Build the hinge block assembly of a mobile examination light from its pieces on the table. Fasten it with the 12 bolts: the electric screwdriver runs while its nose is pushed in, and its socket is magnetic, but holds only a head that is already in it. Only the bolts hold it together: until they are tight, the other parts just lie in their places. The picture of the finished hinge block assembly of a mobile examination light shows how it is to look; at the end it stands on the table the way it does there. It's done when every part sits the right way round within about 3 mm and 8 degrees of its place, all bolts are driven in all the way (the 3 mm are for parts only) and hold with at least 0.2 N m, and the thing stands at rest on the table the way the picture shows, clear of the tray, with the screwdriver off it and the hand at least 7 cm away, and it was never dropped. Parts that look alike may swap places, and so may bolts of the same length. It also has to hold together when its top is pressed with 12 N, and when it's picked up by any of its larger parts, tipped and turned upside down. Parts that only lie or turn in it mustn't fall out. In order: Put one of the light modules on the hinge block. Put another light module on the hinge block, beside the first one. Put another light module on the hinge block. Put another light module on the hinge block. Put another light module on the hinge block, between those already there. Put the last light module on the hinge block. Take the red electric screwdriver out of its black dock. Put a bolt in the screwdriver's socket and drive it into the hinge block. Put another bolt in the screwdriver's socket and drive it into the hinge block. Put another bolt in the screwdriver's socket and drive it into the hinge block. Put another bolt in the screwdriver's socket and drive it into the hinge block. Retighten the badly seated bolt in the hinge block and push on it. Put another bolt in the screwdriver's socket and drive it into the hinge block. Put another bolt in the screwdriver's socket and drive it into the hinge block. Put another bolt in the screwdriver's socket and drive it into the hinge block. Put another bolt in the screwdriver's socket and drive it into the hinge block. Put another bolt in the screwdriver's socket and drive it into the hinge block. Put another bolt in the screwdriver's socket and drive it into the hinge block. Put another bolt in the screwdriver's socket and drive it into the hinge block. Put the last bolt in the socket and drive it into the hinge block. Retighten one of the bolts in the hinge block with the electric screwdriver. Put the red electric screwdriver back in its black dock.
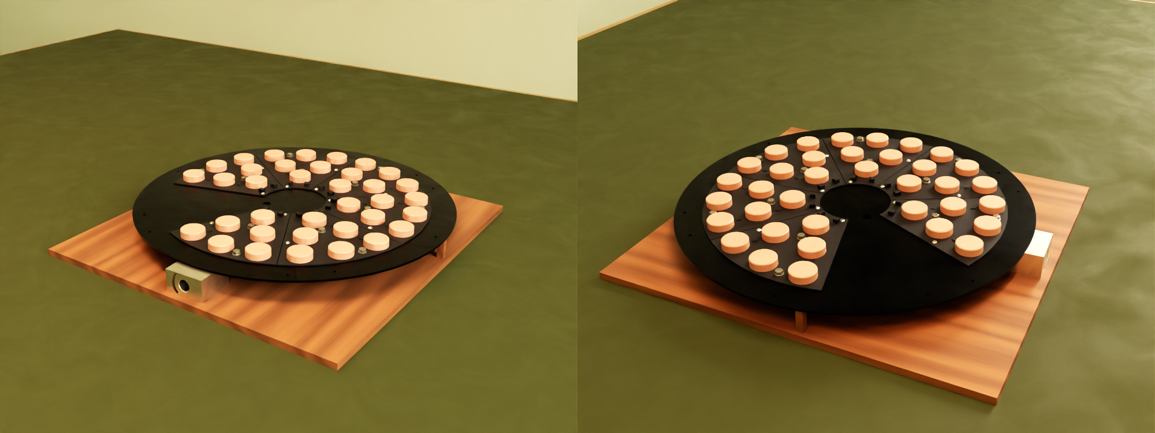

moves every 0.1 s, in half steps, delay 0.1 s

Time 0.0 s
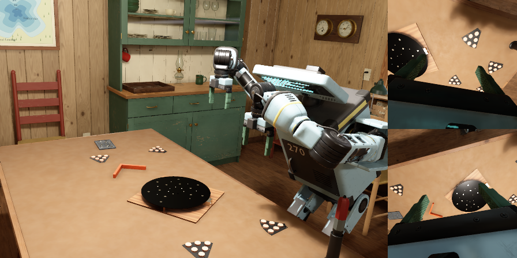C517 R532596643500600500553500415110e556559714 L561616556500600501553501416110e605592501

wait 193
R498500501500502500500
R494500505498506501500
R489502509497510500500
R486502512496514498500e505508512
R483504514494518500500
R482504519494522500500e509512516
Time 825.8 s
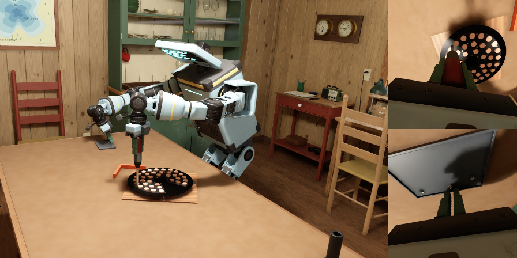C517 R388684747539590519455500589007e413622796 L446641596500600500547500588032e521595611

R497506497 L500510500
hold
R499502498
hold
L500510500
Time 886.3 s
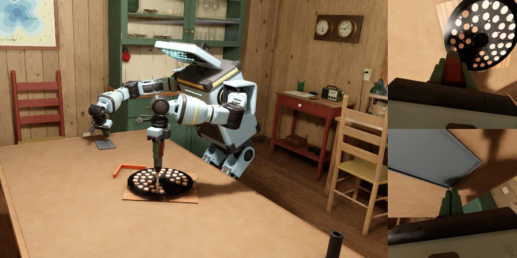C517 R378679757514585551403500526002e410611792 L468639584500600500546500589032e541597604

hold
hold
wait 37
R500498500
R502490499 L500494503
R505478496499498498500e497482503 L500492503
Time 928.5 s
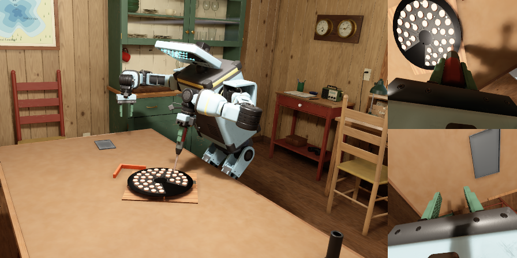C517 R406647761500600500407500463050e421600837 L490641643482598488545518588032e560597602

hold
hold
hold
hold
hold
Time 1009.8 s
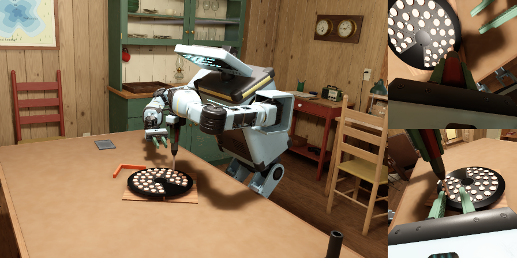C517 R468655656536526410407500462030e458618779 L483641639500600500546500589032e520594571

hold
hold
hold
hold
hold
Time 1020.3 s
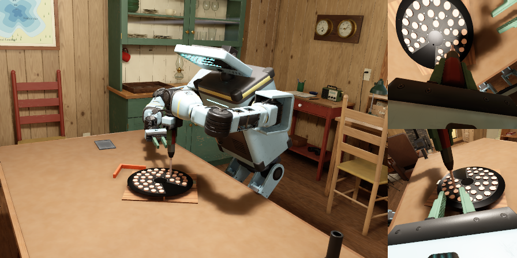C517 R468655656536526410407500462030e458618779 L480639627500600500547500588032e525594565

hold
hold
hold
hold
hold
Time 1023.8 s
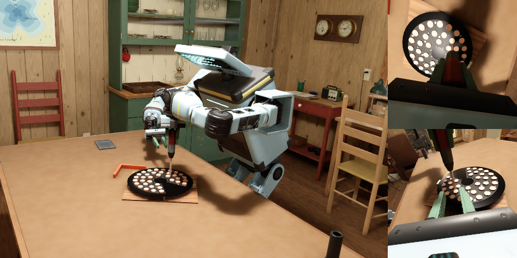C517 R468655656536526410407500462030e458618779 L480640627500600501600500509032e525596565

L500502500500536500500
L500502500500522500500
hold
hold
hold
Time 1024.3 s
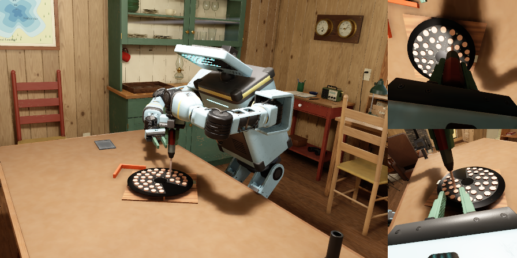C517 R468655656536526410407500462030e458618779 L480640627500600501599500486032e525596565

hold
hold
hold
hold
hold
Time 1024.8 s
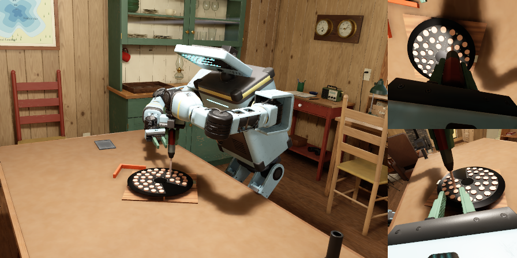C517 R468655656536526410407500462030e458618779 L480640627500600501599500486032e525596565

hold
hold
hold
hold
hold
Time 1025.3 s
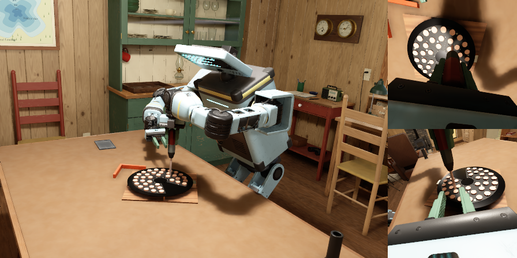C517 R468655656536526410407500462030e458618779 L480640627500600501599500486032e525596565

hold
hold
hold
hold
hold
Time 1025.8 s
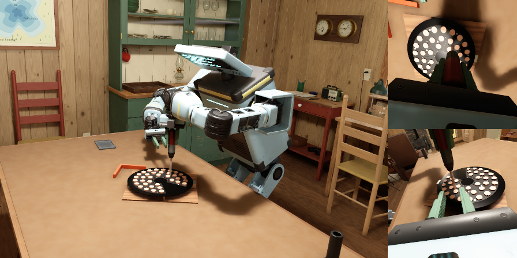C517 R468655656536526410407500462030e458618779 L480640627500600501599500486032e525596565

hold
hold
hold
hold
hold
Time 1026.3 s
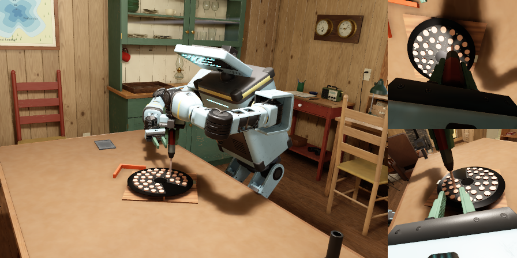C517 R468655656536526410407500462030e458618779 L480640627500600501599500486032e525596565

hold
hold
hold
hold
hold
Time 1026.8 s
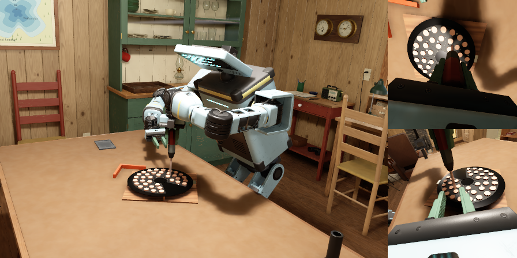C517 R468655656536526410407500462030e458618779 L480640627500600501599500486032e525596565

hold
L500502500500498500500
L500502500500486500500
L500502500500472500500
L500502500500452500500
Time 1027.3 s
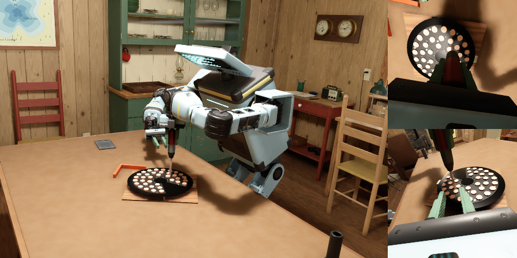C517 R468655656536526410407500462030e458618779 L480640627500600501600500494032e525596565

L500502500500436500500
L500502500500428500500e502494499
L500502500500428500500
L500502500500428500500
L500504500500428500500
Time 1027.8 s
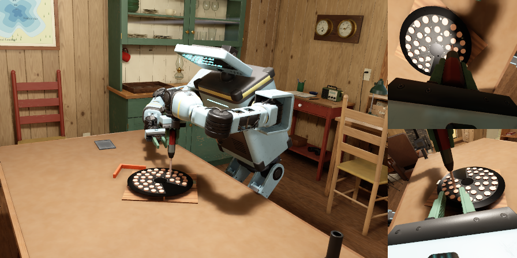C517 R468655656536526410407500462030e458618779 L480640627499600500585500552032e525595565

L500504500500432500500
L500504500500440500500
L500506500500458500500
L500508500500480500500
hold
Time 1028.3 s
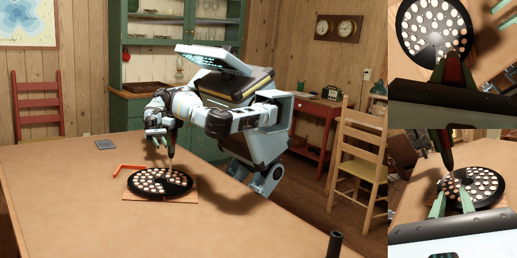C517 R468655656536526410407500462030e458618779 L480641627499600500548501588032e525596565

hold
L499506498502500499500
hold
L500506500500500500500
hold
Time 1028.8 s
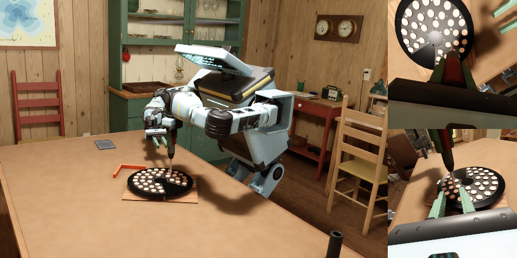C517 R468655656536526410407500462030e458618779 L480641627500600500547500589032e525596565

L500506500
L500508500
hold
hold
hold
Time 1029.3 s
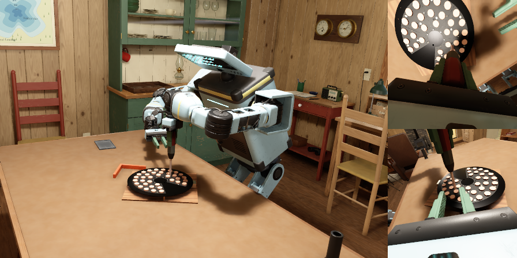C517 R468655656536526410407500462030e458618779 L480641627499600500545500589032e525596565

L500508500
hold
hold
L500508500
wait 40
L500506500500496500500
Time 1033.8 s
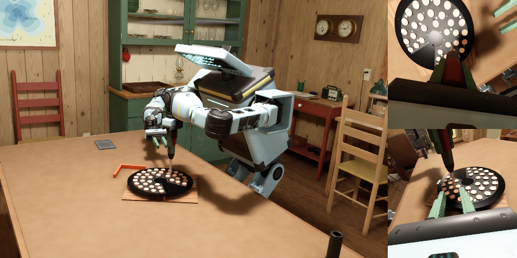C517 R468655656536526410407500462030e458618779 L480641627499600500546501589032e525596565

L500504500500492500500
L500500500500484500500
L500496500500476500500
L502496499500466500500
L502496499502456499500
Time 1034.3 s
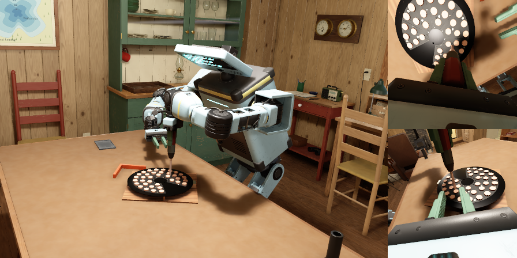C517 R468655656536526410407500462030e458618779 L480640627499600500532501595032e525595565

L499494498502448499500
L500492500499446498500
L500490500499452498500e498486501
L500490500500462500500
L500490500500476500500
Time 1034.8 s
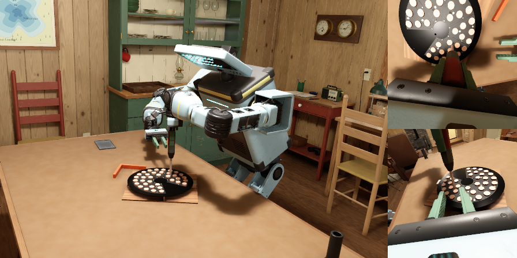C517 R468655656536526410407500462030e458618779 L480640627500600499486501599032e525594565

L501496502500490500500
hold
hold
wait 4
L500496500
L500492500
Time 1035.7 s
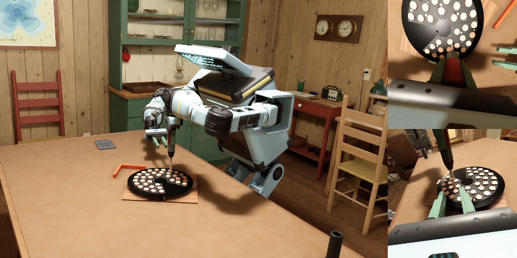C517 R468655656536526410407500462030e458618779 L480639627500600500479500598032e525594565

L500484500
L500478500
L500468500
L500458500
L500452500
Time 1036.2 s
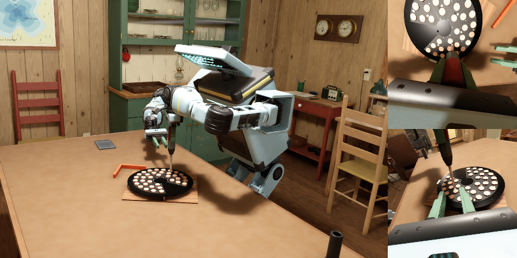C517 R468655656536526410407500462030e458618779 L480633627500600500479500598032e525590565

L500452500e503460503
L500464500e504456502
L500478500
L501488502
Le501488502
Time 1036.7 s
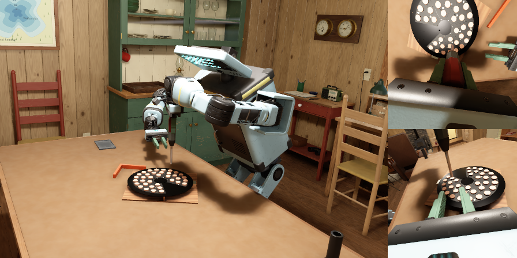C517 R468655656536526410407500462030e458619779 L480624627500600500479500598032e525583566

L500500500
hold
hold
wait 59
R500498500 L500498497
R500486500 L502496487500502500500
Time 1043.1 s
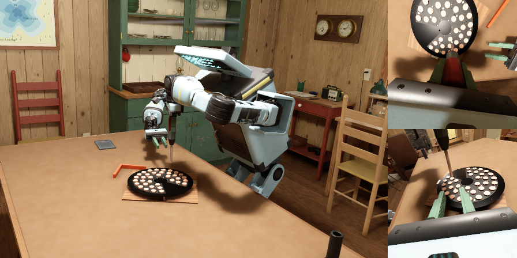C517 R468655656536526410407500462030e458619779 L480624627500600500479500598032e525582566

R500470500 L503496473500504500500
R500448500 L505494454500506500500
R501428502 L506492434500510500500
R501410502 L507492417500512500500
R502402499e498452507 L508492408500512500500
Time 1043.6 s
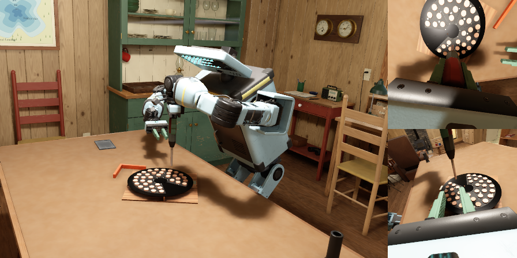C517 R468638656536526410407500462030e458611781 L481623612500600500486500599032e534584558

R502408499 L510492401500514500500
R502424499 L510490399498514501500
R500448500 L510494401500514500500e559486467
R498464501 L508490403500514500500
R500484500 L510488401500514500500
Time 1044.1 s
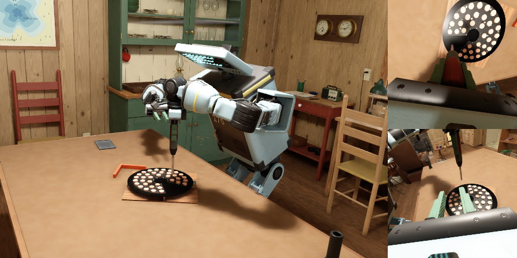C517 R468620656536526410407499462030e458602782 L483621585499600500500500600032e549582548

L510494401499512498500
R500498500 L508488403498512501500
L510490401498514501500
L511490403500514500500
L510490401500514500500
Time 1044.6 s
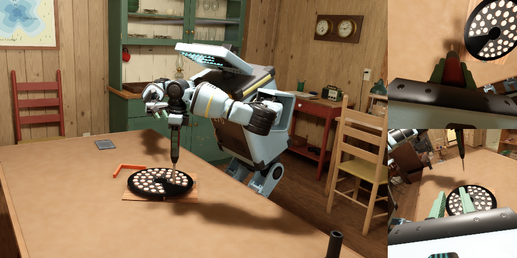C517 R468619656536526410407500462030e458602782 L486619557500600500513500599032e559584543

L510492401500514500500
L511492403500514500500
L515490407497514500500
L523490414497514500500
L539490423498512501500
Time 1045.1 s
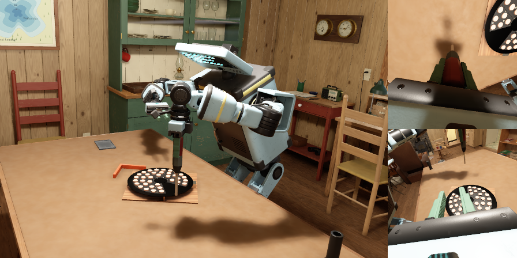C517 R468619656536526410407500462030e458602782 L490617531500600500526500597032e563583542

L556490433500512500500
L572490443500512500500
L581492450500512500500
L585492455500512500500
L587492456500512500500
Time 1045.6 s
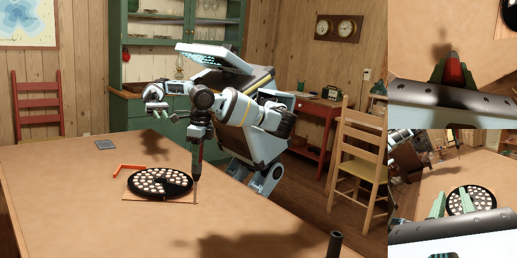C517 R468619656536526410407500462030e458602782 L510616515500600501537500593032e579584539

L587492453500510500500
L585492455500510500500
L576492460500510500500
R500500500 L563492469500508500500
L544494480500506500500
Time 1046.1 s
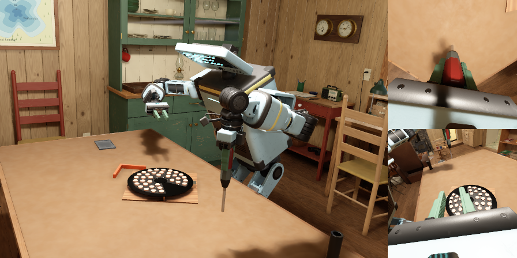C517 R468619656536526410407500462030e458602782 L531614504499600501545500589032e594586538

L526496488
hold
L502498499
hold
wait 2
B499503507
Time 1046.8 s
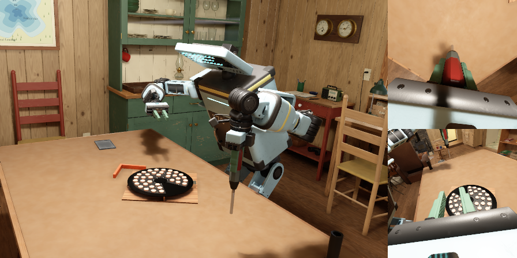C517 R468619656536526410407500462030e457602782 L535614502499600501547500588032e597586539

B497509522
L504498499500500500500 B495517539
B493523552
B491526561
B490528565
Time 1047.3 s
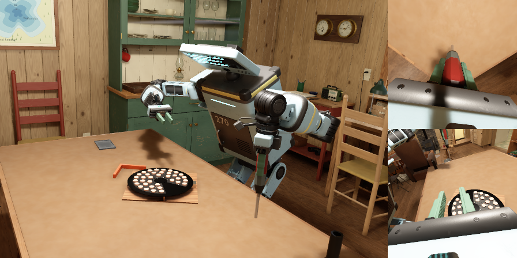C517 R479620638548526416413500451030e451602758 L565614494499600501535500594032e627586539

B491527563
B492524555
B494519544
B497512529
B499504512
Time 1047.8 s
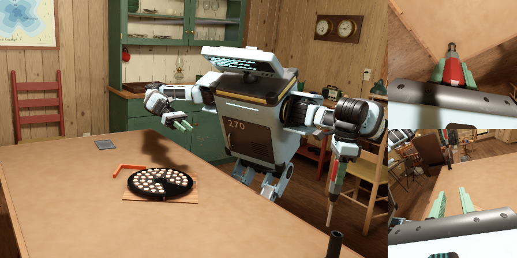C517 R502619613564526428425500434030e449602727 L616614489499600501515500599032e663586545

hold
hold
hold
hold
hold
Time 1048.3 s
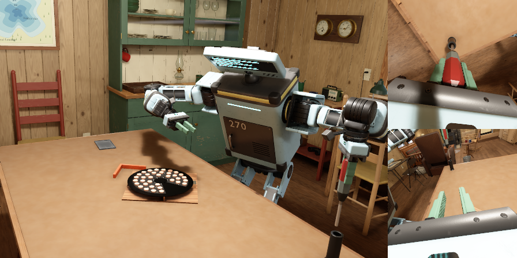C517 R502619612565526428426500433030e449602727 L617614490499600500514500599032e663586545

hold
hold
hold
hold
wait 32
L501502502
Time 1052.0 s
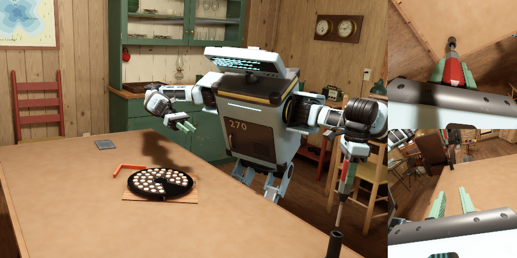C517 R502619612565526428426500433030e449602727 L617614490499600500514500599032e663586545

L503510500
L506518500
L506524500
L506528500
L503530500
